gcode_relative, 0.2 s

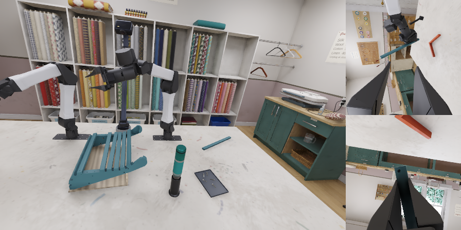R 404 -519 174, 85 -10 -52, -9 94 -33, 18. L 270 -100 399, 12 -95 -29, 12 30 -95, 44. Camera 990 135 556, -91 18 -37, 15 98 11

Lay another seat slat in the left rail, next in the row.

T1 G91 G1 X24.7 Y12.8 Z19.6 A-2.9 B-5.5 C5.5 S7.9
